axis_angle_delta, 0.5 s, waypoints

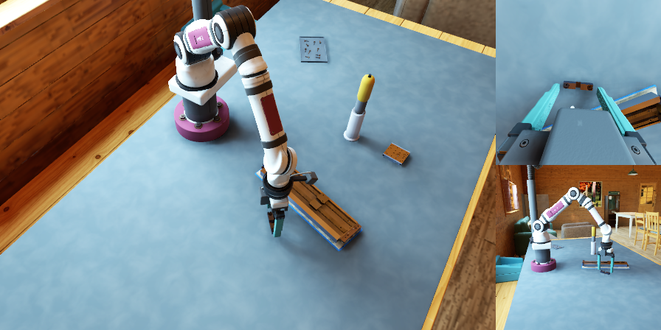R 375 -191 26, -1 0 -100, -68 74 0, 75. Camera 606 -670 946, -33 51 -80, 84 55 0

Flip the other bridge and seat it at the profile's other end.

position: 0.0 0.0 -1.1; gripper: 3.5
